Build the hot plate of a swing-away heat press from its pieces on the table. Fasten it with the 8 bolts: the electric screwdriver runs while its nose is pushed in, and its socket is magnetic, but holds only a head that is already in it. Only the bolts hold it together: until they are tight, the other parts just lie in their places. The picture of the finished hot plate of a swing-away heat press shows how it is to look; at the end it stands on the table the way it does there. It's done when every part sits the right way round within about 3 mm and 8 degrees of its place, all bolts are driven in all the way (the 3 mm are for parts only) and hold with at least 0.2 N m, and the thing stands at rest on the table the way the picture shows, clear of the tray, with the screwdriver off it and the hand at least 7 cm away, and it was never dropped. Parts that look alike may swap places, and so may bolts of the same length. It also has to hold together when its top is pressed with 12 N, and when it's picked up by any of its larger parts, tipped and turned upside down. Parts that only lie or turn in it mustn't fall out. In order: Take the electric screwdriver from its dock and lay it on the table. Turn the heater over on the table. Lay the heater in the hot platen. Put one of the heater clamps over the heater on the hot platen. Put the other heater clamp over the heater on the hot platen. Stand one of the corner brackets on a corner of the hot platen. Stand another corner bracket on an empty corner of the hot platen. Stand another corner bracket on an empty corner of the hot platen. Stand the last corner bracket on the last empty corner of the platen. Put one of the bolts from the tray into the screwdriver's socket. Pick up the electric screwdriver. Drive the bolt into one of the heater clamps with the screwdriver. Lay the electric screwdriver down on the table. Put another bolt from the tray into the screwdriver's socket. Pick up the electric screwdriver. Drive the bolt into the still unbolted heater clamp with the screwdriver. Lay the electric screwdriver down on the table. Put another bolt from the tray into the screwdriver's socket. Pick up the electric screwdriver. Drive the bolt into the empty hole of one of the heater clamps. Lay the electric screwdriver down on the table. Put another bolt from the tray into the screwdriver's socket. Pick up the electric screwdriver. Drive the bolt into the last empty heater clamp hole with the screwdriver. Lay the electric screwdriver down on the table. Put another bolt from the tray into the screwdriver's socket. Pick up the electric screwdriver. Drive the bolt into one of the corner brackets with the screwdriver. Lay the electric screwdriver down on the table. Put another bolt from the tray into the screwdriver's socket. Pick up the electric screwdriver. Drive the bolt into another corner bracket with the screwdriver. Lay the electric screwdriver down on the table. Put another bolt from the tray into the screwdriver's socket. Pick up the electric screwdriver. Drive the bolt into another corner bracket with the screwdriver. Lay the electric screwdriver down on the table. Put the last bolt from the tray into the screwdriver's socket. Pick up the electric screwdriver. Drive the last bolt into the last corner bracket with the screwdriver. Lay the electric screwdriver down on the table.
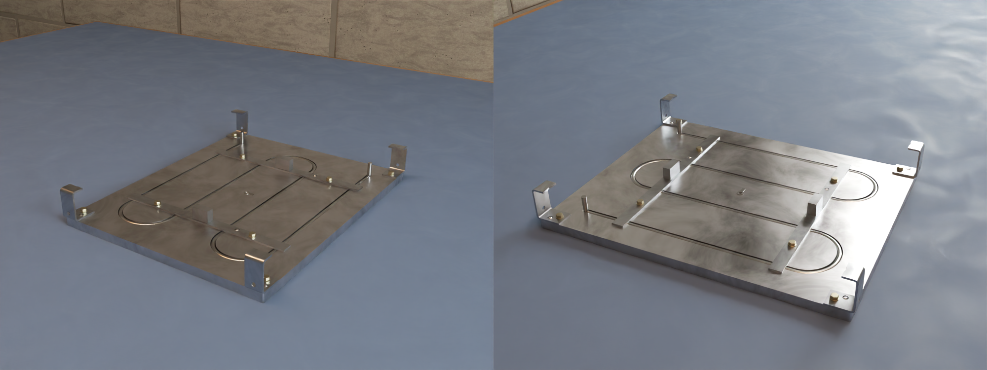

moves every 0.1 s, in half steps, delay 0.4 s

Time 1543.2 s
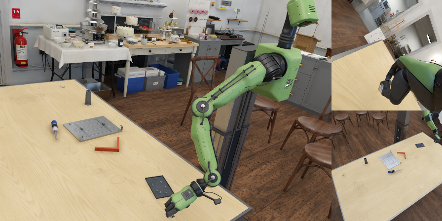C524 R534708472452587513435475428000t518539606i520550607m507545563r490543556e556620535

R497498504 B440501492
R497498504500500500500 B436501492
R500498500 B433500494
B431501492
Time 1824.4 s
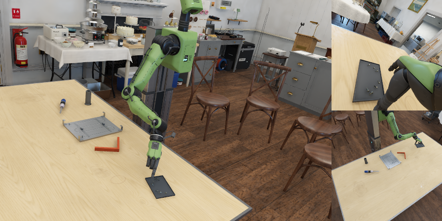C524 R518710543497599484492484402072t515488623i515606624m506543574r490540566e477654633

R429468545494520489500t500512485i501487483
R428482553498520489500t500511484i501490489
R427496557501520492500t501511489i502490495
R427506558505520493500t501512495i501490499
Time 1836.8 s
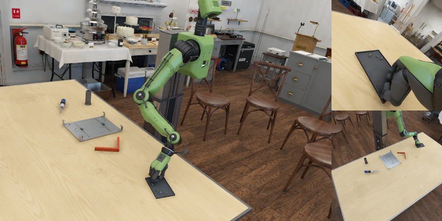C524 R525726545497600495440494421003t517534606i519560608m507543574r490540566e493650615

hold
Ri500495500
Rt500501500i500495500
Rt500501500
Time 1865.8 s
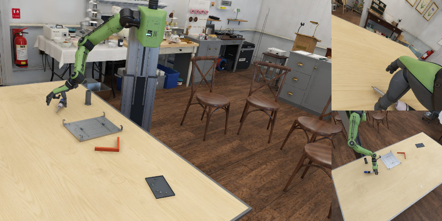C524 R356708689491599491403489480084t516499625i523596626m506598625r490540566e381622759

R498530581505514495500t502534494i499482499m500483497r500500497
R500534559501516494500t503537491i499479498m500480496r500500497
R502524533499512496500t499485501i501505500m500504501r500500502
R502512513
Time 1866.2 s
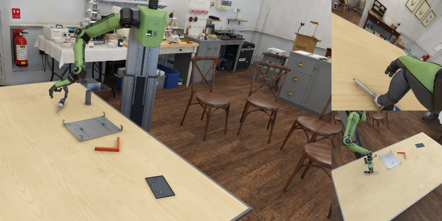C524 R354703705486599497404486477063t515510625i523587625m506587625r490540566e373610765

hold
Ri500504500
hold
hold
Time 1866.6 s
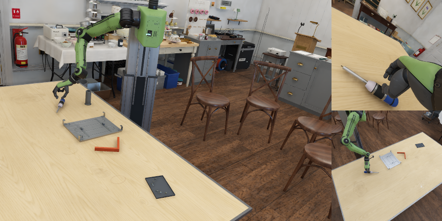C524 R354709716490599498402490486032t516529623i523576625m506576624r490540565e375610771

hold
hold
hold
hold
hold
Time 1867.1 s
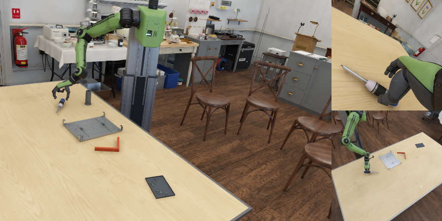C524 R354709716490599498402490486058t515510625i524583625m506583625r490540566e375610771

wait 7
R500508500500500498500
R498518500
R498532500501502496500
R500540500501502494500
R500538500501500494500
R500530500501500496500
R500522500501500496500
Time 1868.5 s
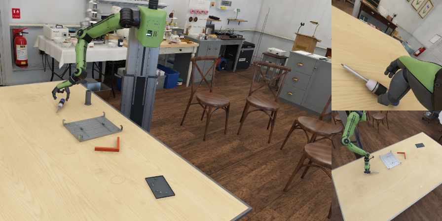C524 R354711716491600499401491486058t515510625i524583625m506583625r490540566e376612771

R500518500
hold
R500504500
hold
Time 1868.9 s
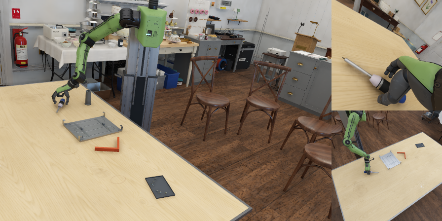C524 R354719716495600500401495487058t515510625i524583625m506583625r490540566e381619771

hold
hold
Rt500503500i500499500m500498500
Rt500507500i500495500m500495500
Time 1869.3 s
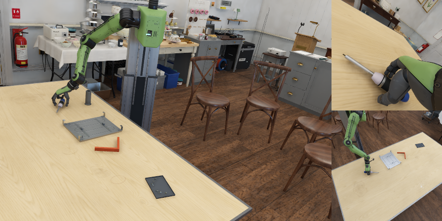C524 R354721716496600500401496487058t515510625i524583625m506583625r490540566e382621771

Rm500495500
Ri500495500m500495500
Rt500504500i500498500
Rt501514497i499493499m500493498r500500498
Rt502522495i499489498m500490497r500500497
Rt502521495i499488498m500489497r500500497
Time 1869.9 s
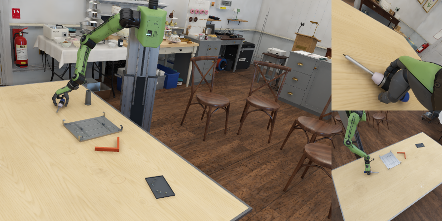C524 R354721716496600500401496487048t515516625i524579626m506578625r490540566e382621771

Rt502520494i499488498m500488497r500500497
Rt502520494r500500497
Rt502523492i499486497m499486496r500500497
Rr500500497
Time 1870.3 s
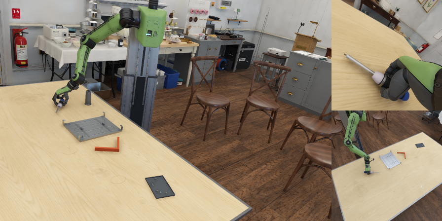C524 R354721716496600500401496487028t516529622i523572625m506571624r490540564e382621771

Rt502524492i499486497m499486496r500501497
hold
R502500500r500501498
hold
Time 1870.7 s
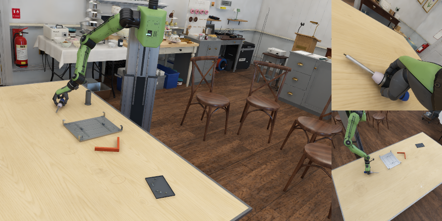C524 R353721716496600500401496487026t516529623i523570625m506570624r490540560e382621771

Rt502524491i499486496r500501499
hold
Rr499501499
hold
hold
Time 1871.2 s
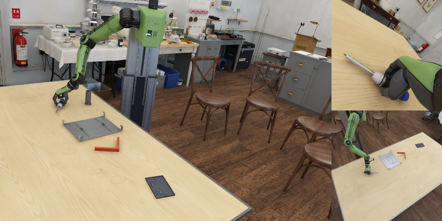C524 R353721716496600500401496487026t516529623i523570625m506570625r490542557e382621771

hold
R502498500
R502490500
R500478500498500502500m500486495
R498466498497498504500
R500462500497498504500
R502466500497498504500
